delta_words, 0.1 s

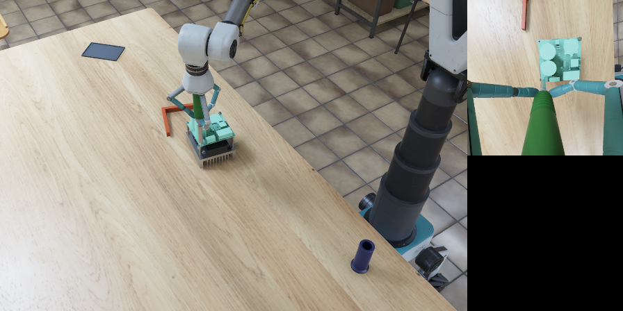R -83 965 1060, 1 100 6, 98 0 -18, 21, tips 0 -18 165, 13 6 165, -16 8 166. Base. Camera 1141, 1 72 69, 100 -1 0

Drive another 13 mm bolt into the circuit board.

R up 1 tipaway 0 close 15t500517491i485492488m522484483 B500500500
